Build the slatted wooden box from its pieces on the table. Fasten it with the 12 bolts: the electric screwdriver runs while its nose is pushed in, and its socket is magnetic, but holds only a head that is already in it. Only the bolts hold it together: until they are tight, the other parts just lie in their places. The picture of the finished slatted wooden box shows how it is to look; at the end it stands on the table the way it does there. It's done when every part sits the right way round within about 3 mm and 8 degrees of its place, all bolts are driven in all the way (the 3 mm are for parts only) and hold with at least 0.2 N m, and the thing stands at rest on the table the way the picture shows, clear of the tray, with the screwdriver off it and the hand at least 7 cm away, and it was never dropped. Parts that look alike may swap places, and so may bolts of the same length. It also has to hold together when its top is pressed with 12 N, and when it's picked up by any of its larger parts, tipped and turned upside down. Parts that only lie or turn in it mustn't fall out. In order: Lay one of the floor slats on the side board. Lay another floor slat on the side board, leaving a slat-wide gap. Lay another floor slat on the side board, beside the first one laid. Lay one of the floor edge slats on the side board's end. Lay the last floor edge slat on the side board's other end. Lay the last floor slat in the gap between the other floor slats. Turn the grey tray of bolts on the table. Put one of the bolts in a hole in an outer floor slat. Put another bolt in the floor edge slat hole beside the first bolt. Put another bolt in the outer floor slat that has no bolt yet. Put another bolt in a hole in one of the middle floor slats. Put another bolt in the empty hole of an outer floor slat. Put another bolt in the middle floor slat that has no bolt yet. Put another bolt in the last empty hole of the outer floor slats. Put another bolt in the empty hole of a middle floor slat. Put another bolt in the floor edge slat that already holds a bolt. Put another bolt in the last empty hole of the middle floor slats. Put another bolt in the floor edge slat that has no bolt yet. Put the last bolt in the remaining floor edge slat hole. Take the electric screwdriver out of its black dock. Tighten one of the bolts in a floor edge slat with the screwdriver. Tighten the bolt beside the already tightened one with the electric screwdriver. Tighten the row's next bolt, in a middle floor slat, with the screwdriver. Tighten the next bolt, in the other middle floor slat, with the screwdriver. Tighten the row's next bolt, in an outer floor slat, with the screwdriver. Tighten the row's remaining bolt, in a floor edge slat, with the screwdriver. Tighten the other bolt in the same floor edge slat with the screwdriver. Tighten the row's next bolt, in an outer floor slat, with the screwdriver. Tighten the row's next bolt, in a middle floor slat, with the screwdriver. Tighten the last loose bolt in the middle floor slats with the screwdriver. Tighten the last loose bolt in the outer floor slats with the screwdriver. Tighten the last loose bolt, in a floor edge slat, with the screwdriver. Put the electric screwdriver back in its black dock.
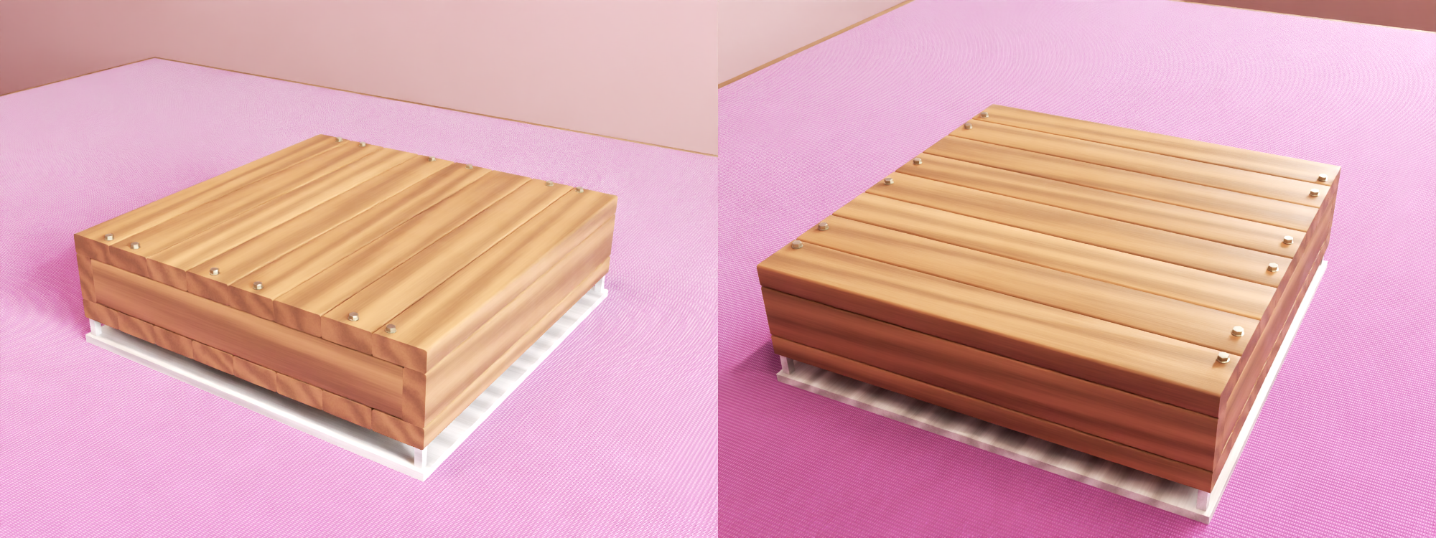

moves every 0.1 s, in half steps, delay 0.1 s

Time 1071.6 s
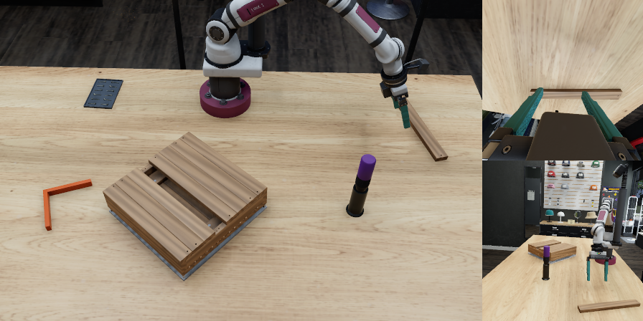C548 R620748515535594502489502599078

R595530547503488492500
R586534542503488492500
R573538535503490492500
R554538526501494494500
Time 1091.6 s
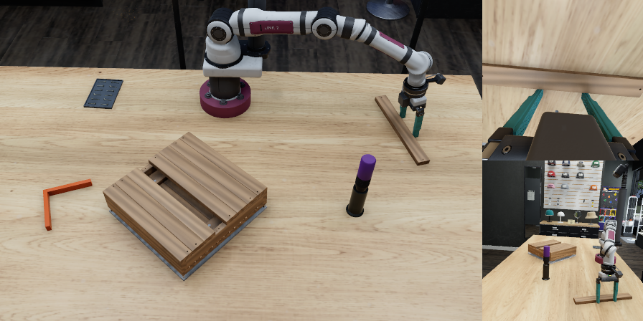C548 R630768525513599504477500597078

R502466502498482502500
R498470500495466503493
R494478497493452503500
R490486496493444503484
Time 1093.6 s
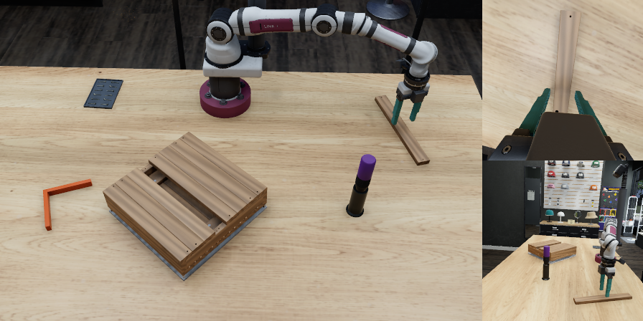C548 R623761523500600500403500477050

hold
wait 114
R500504500
R500516500
R500524500
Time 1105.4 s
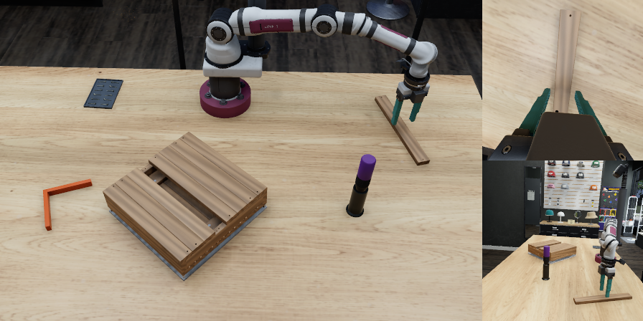C548 R623762523500600499403500477050

R500524500
R502520500
R502516500
R500510500
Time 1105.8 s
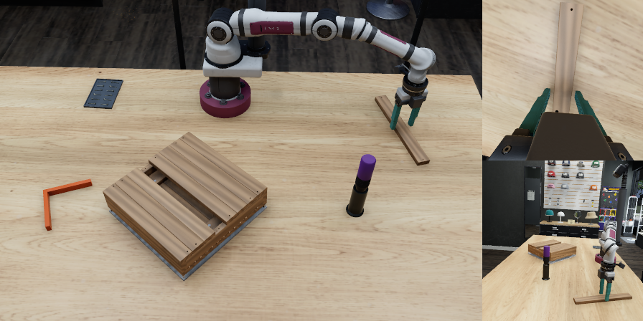C548 R623767523500600500403500477050

hold
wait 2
R500500500500500500460
R500500500500500500460
R500500500500500500460
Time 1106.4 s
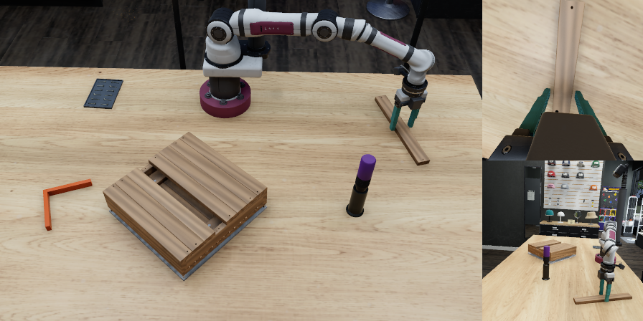C548 R623768523500600500403500477050

R500500500500500500460
R500500500500500500490
R500500500500500500490
R500500500500500500490
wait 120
R500490500
R500474500
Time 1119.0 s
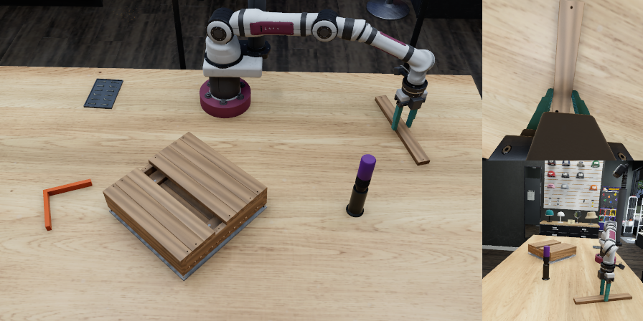C548 R623768523500600500403500477037

R487454496499502504500
R467438490499508508500
R444430484498512514500
R426430481495516517500
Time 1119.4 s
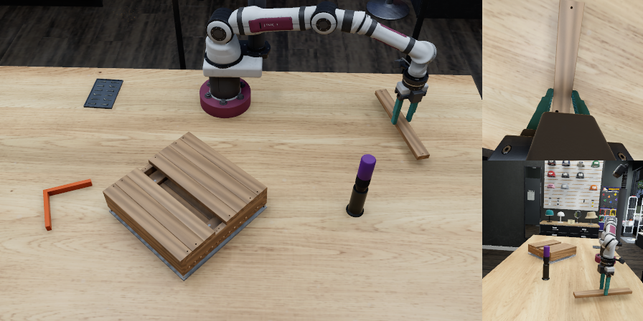C548 R620759522498600499402498479037

R417434477495520519500
R413438477494522523500
R411438474492524525500
R411440476492524525500
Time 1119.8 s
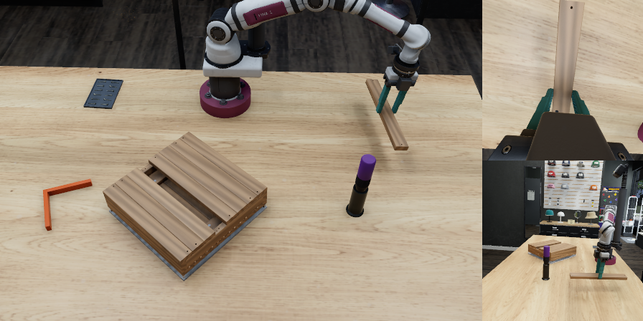C548 R603745517486599497401486493037

R409440476492526525500
R409440474490530525500
R409440474490532525500
R409438474489532527500
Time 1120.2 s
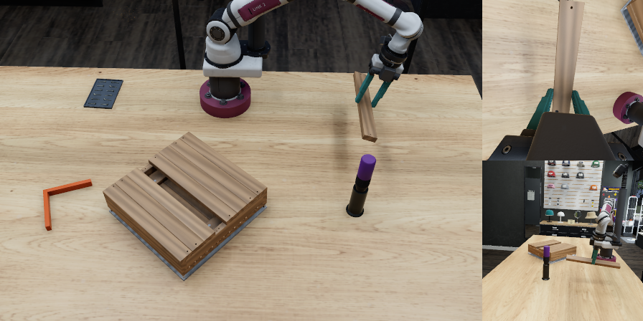C548 R584732512470595494405471514037

R411438472487534528500
R410440468485538528500
R411442464483542529500
R414444460482544531500
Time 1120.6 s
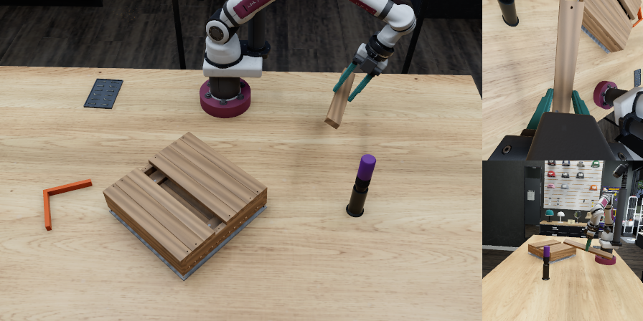C548 R565719506452588496419458540037

R420458458481544529500
R429476455481542527500
R449498465484532522500
R473516479492516513500
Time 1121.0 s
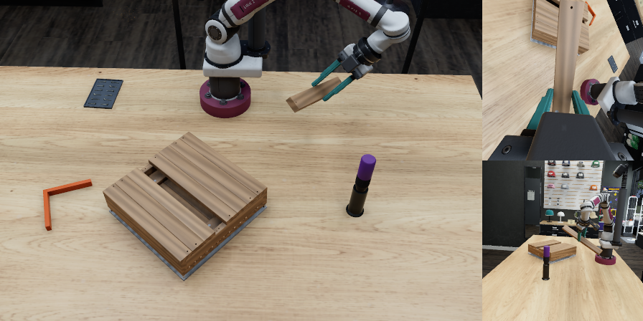C548 R548710496436577504446452569037

R488518490497506506500
R496510497
hold
hold
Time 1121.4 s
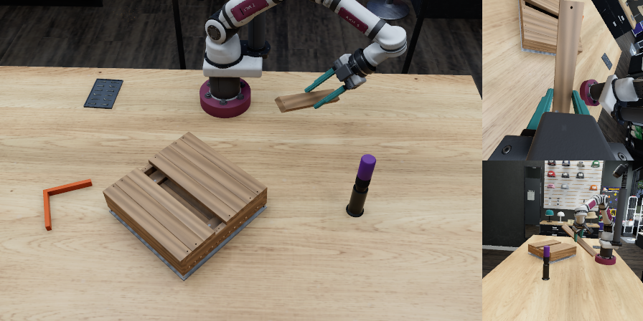C548 R544713494432573506455452575037

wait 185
R496492499
R490480496500502500500
R474474487499512496500
R449476477499522492500
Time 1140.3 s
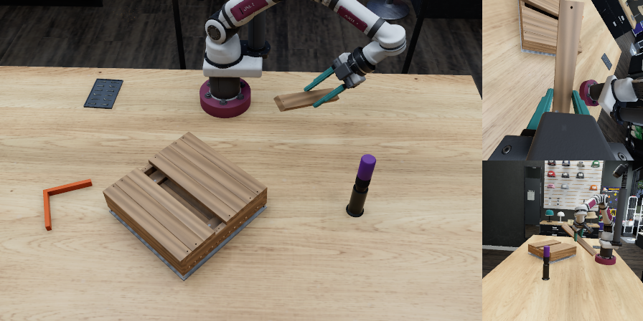C548 R543711493432573506455452575037

R431486467500532488500
R419500463498538486500
R416514459497542485500
R418522457495544483500
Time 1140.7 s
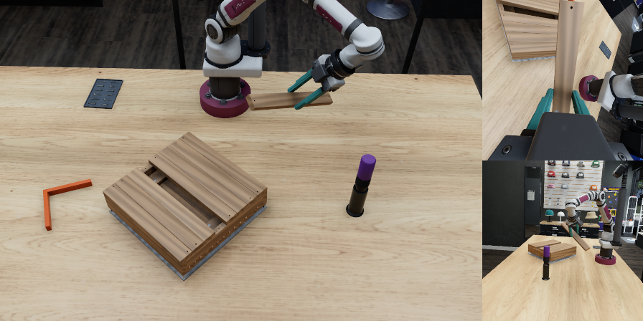C548 R529708487443579520468456584037

R421524456493544483500
R421528452489544484500
R422530450488544486500
R424530448488544486500
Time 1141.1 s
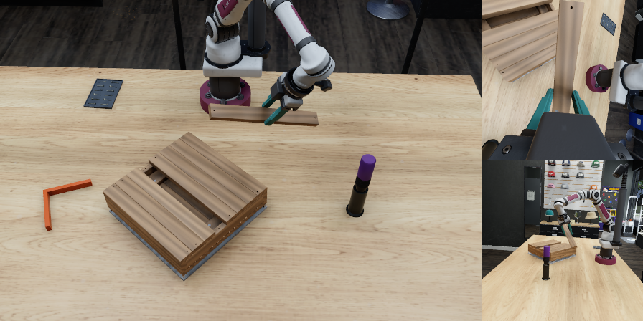C548 R511714477463587533493462592037

R424530446486542485500
R425532444486542487500
R423534444486542489500
R422534446485542491500
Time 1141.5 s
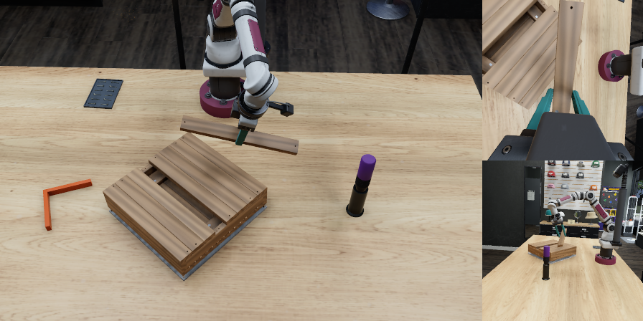C548 R495720466484593534520469593037

R420534445483540491500
R418536447485538493500
R418538449485536493500
R418540449485536495500
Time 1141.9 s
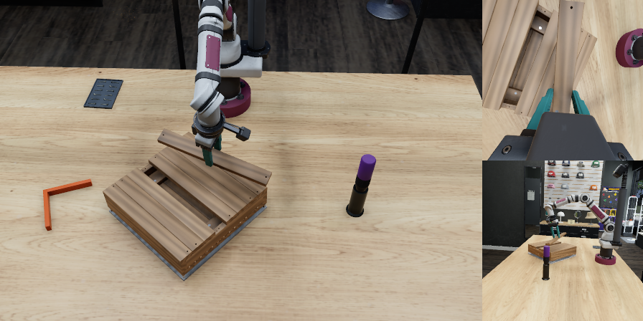C548 R478728455501596527546476586037

R423542454487534496500
R432546462489528496500
R448542473490520498500
R470536485494512501500
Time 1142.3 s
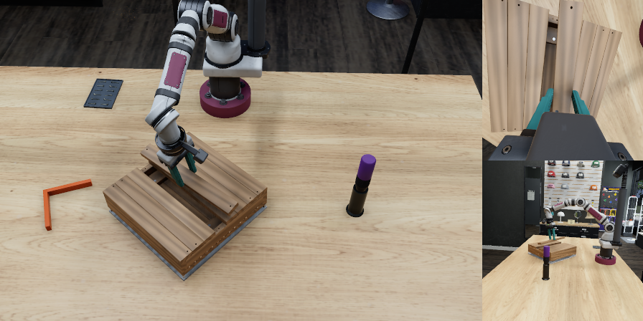C548 R461737445511598517564480574037

R487524494
R496510497
hold
hold
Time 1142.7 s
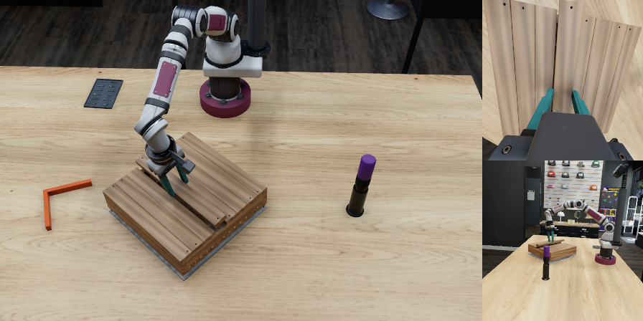C548 R457742443511598514568482571037

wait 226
R500500500
R500506500
R500514500
R500512498498502498500
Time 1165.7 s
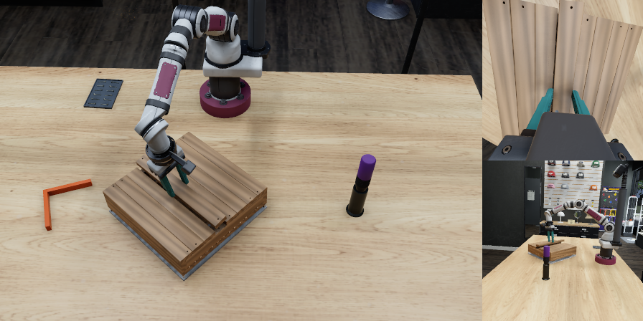C548 R457743443511598514568482571037

R498508498
R498504498500500500500
R498500498500500502500
R498498498498500502500
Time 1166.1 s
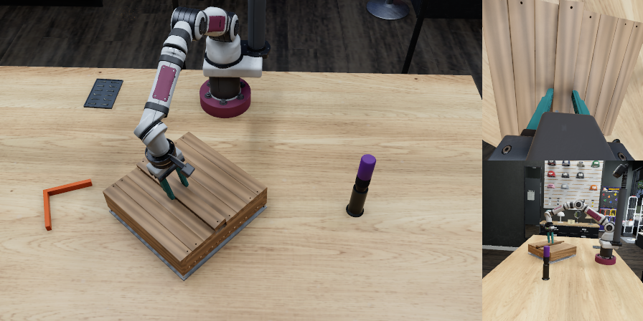C548 R457745443512598513568482571037

R500500500497500504500
R500500500497500504500
R500500500497500504500
R500500500497500504500
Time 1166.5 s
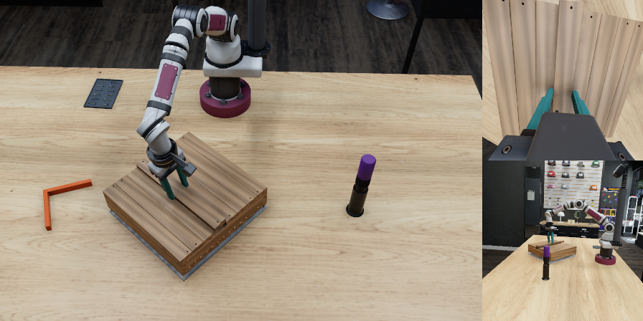C548 R457745443510599511569485571037

R500500502497500504500
R500500502496500501500
R500500500496500501500
R500500500497500504500
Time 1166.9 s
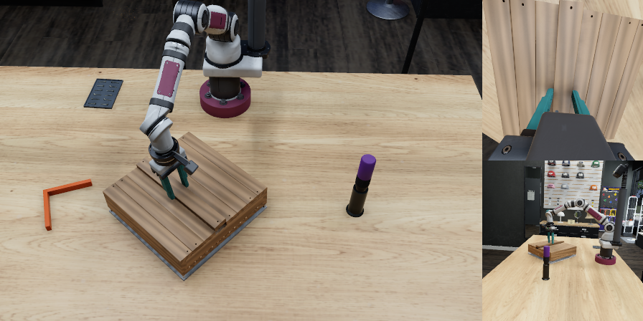C548 R457745443508599508569489572037

R500500500497500504500
R500500500497500504500
R500500500497500504500
R500500500497500504500
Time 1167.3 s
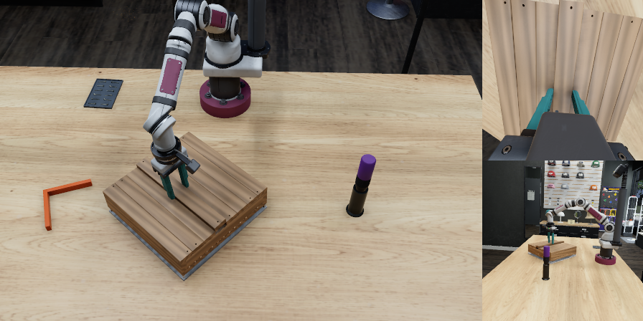C548 R457745443505600506569492572037

R500500500497500504500
R500500500495500503500
R500502500495500503500
R500502500497500504500
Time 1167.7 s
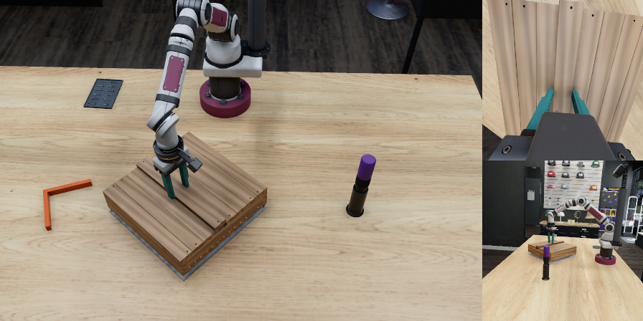C548 R457745443503600503569496572037

R500500500497500504500
R500502500
R500504500498500502500
R500506500
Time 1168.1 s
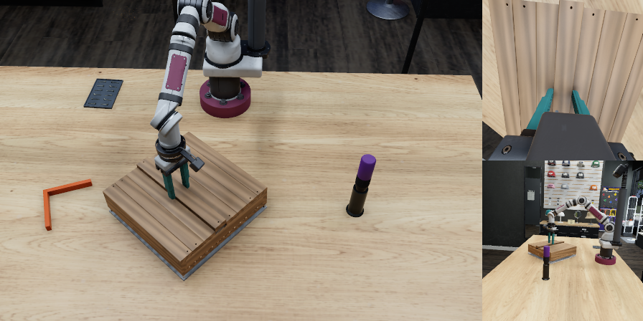C548 R457746443500600501569499572037

R500508500
hold
hold
hold
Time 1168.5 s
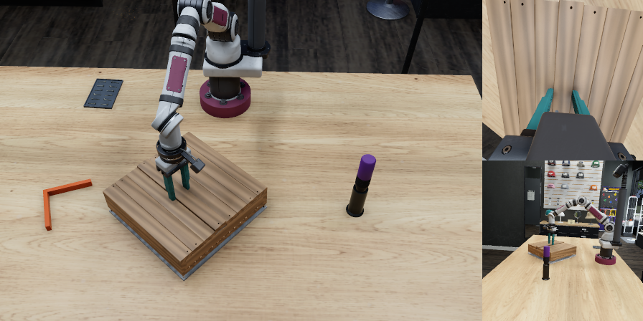C548 R457747443500600501570499572037

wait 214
R500500500500500500514
R500500500500500500506
hold
hold
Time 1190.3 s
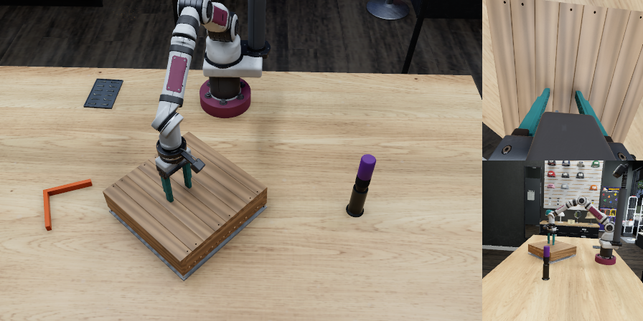C548 R457747443500600501569499572051

hold
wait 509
R500496502
R500482502
R495468507
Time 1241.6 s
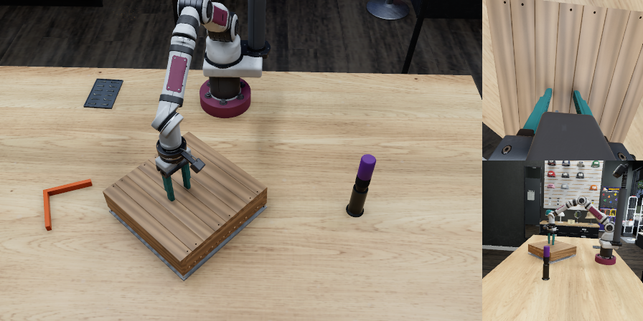C548 R457747443500600501569499572043

R483458527500506500500
R467456551500510500503
R453466569500514500500
R445478582502516500491
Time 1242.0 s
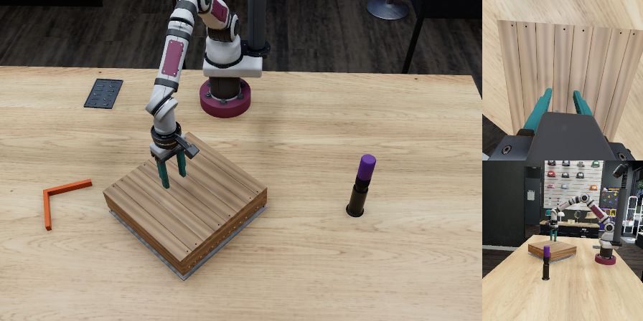C548 R453739449500600500572500569046

R444488588502516500500
R444494590504518501487
R444498588504518501500
R444500588502518500495
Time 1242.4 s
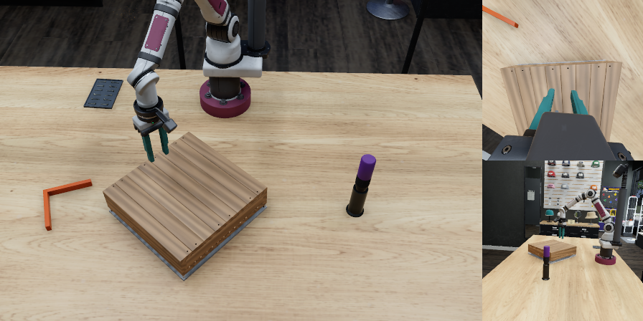C548 R441735467500600499580500560033

R442504587502516500500
R442506587504516501495
R442506589504518501500
R442508587504518503495
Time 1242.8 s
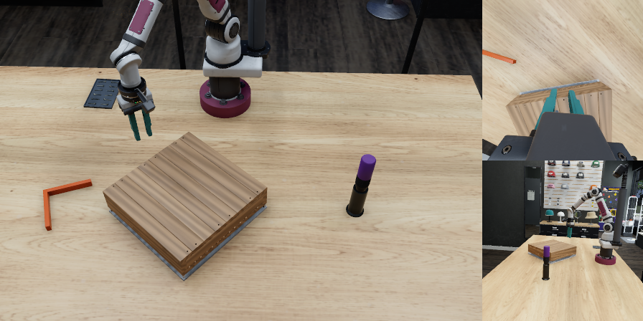C548 R429736486501600499587500549023

R444510588504518503500
R444510588504516501496
R442510587502516500500
R440512587502516502496
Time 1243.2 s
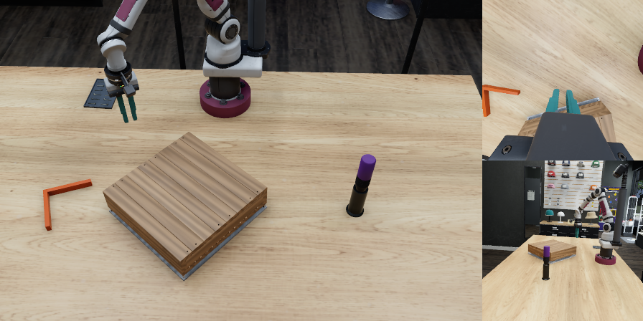C548 R417738505501600500593499538014

R440514587504518503500
R442516587504518501500
R442518587504518501500
R442518587504516503500
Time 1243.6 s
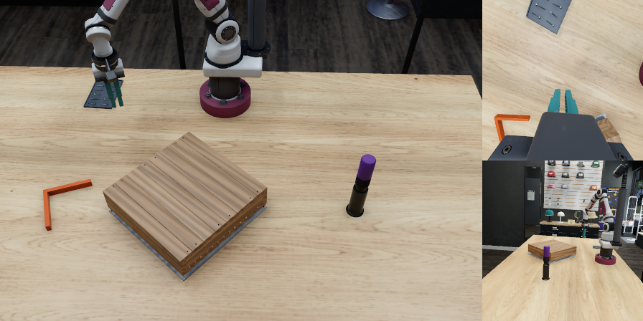C548 R404740523501600500597499526009

R442520587502516502500
R442520585502516502500
R442524585504518503500
R442526587504518503500
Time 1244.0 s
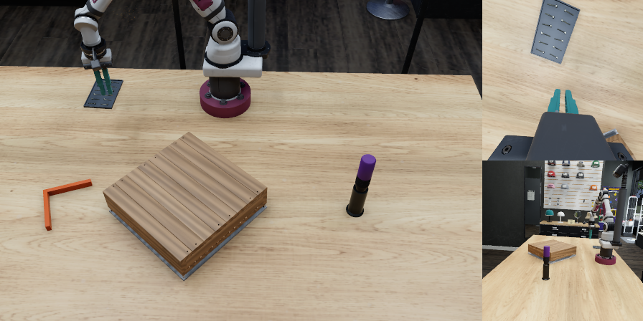C548 R392744542501600499599499514009

R442528585502516502500
R442530585502516502500
R447536584504516501500
R449540580504516501500
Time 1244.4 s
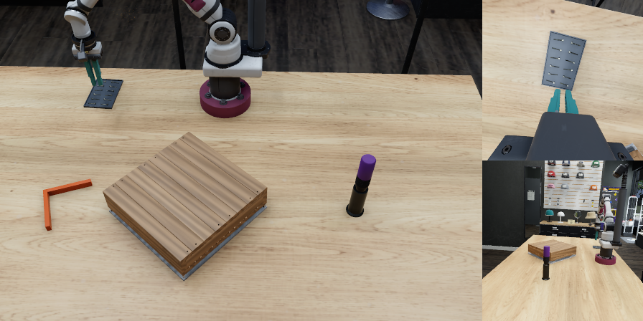C548 R380750560501600499600499501009

R453546573502514502500
R461548560502512502500
R475542536
R487532516502504502500
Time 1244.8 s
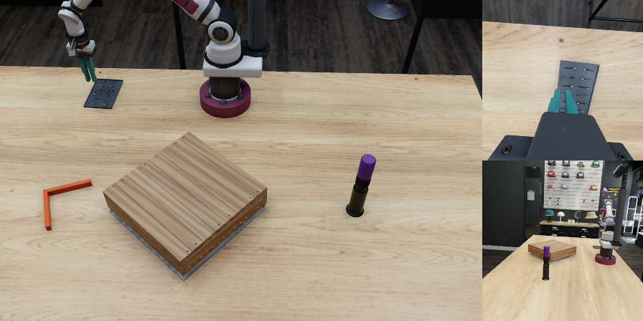C548 R370760575502600500600498490009

R495518507
R498506502502500502500
hold
R500500500
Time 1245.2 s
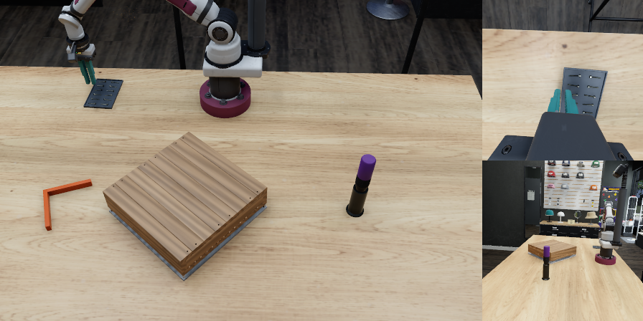C548 R368764578501600501599499489009

hold
hold
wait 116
R500504500
R500516500
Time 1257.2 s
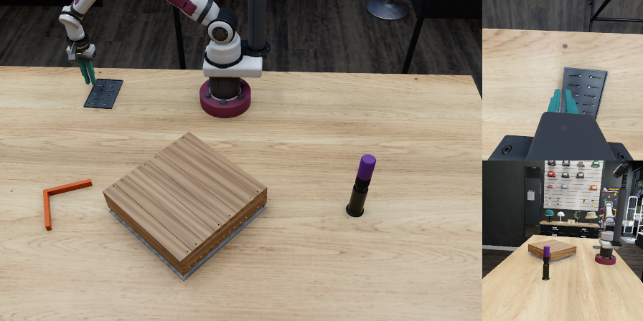C548 R368764578500600501599500489009

R500522500
R500520500
R500514500
R500510500
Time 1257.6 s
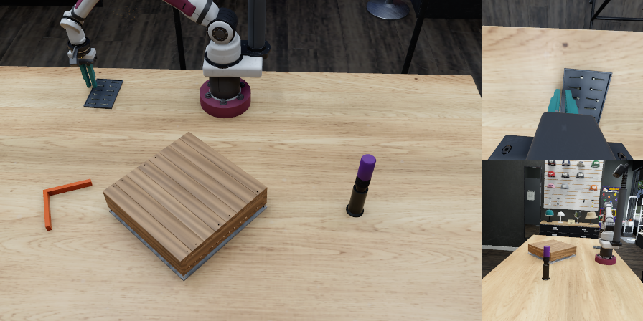C548 R368768578500600501599500489009

R500508500
hold
hold
R500500500500500500491
